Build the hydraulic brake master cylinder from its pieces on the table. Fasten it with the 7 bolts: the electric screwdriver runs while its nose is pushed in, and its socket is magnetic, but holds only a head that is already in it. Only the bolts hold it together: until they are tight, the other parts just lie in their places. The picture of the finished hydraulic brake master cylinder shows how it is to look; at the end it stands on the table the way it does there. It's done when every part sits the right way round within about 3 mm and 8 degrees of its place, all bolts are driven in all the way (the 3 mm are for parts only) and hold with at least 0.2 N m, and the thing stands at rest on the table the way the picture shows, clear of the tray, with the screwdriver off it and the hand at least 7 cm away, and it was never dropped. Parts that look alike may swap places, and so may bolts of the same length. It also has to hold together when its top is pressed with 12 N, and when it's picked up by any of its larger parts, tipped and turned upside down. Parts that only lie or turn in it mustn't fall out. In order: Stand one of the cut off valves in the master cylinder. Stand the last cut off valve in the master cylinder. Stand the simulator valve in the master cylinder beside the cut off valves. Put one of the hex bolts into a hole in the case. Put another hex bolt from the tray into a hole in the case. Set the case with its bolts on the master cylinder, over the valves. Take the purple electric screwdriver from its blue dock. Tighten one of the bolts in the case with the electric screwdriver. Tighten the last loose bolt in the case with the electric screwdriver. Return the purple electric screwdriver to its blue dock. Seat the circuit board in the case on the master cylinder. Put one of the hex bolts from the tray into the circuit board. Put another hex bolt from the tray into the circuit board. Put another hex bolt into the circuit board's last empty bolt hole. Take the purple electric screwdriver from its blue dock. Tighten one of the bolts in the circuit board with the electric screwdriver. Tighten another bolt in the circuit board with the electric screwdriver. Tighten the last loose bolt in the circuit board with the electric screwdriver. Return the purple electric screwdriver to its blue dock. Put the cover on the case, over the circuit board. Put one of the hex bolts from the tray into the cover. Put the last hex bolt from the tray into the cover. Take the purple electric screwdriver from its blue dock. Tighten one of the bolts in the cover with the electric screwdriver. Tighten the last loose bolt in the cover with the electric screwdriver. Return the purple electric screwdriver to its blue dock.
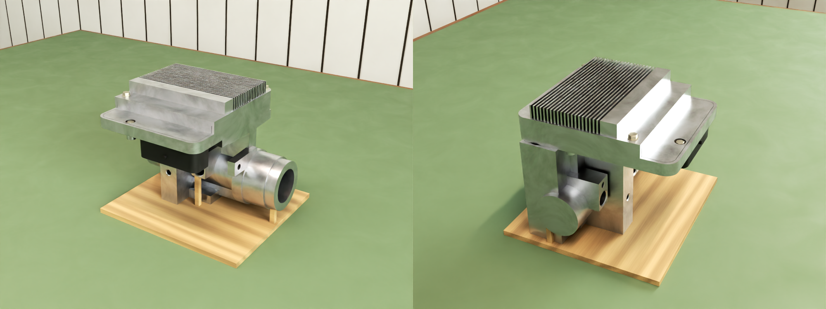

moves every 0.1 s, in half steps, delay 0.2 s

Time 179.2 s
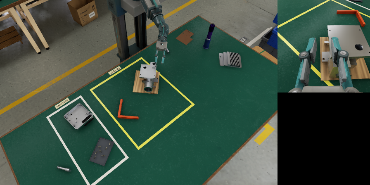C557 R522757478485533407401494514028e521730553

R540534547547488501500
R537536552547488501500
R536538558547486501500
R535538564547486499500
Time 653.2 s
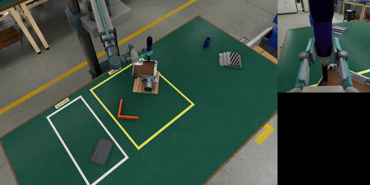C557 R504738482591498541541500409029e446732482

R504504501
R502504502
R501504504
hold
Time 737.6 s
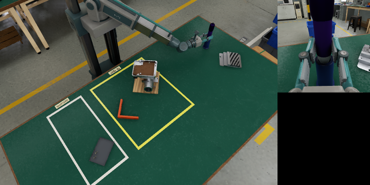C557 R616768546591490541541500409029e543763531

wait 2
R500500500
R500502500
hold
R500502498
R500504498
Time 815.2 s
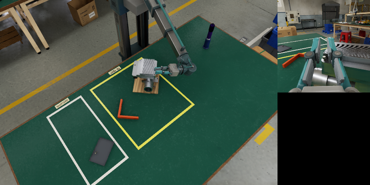C557 R518752454406473477476500597013e561758488

R502400500
R500422500
R500444498
R500470498
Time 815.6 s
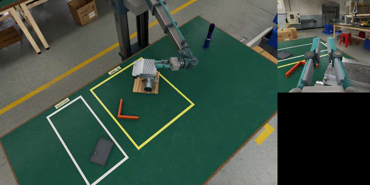C557 R518735454406474477476500597013e561743489

hold
hold
hold
hold
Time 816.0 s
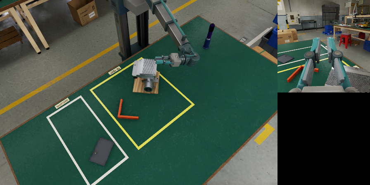C557 R518727454406474477476500597013e560737489

hold
B500498500
B500490500
B500479500
B500467500
B500457500
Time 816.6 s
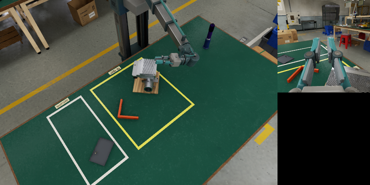C557 R517727453406473477476500597013e559737488

B500448501
B501441501
B501436500
B500433500
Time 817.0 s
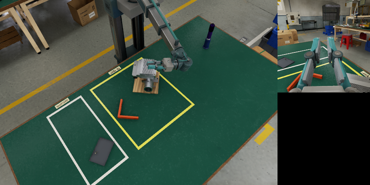C557 R504727443406473477476500597013e546737477

B500431500
B500432501
B500434500
B500439500
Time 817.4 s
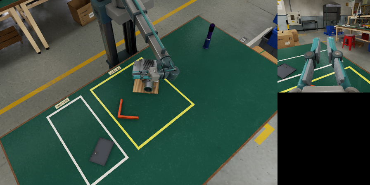C557 R483727425406473477476500597013e525737460

B500445500
B501453501
B501462501
B500472500
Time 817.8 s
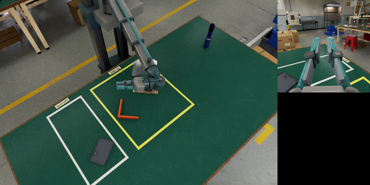C557 R462728408406474477476500597013e505737443

B499483500
hold
hold
hold
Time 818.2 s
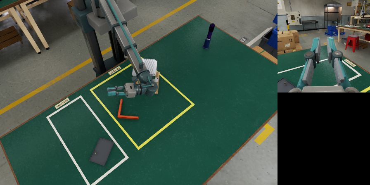C557 R452728400406474477476500597013e495737435

hold
hold
hold
hold
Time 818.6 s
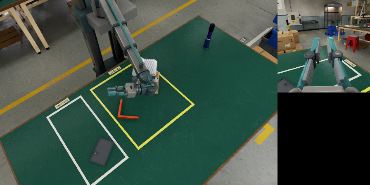C557 R453727400406473477476500597013e495737435

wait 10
R499504496497500496500
R494512489494500489500
R489522478488500480500
R486530468482502471500
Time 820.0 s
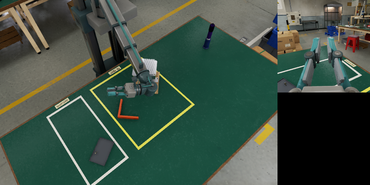C557 R453728400406474477476501597013e495737435

R482536463479504465500
R482536461476506462500
R482536461476506460500
R482536463474506460500
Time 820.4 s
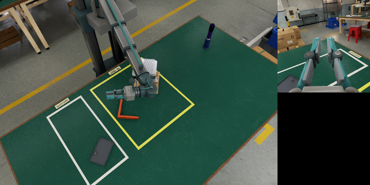C557 R451732396403485479477512597013e495736430

R483536465474508460500
R485536464472510461500
R485534464472512461500
R484534462472514463500
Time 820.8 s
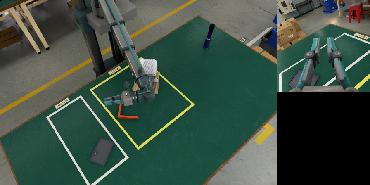C557 R448738390401503484486530594013e493732422

R484536460472516463500
R486536460473516465500
R486536462473518465500
R486534462473518467500
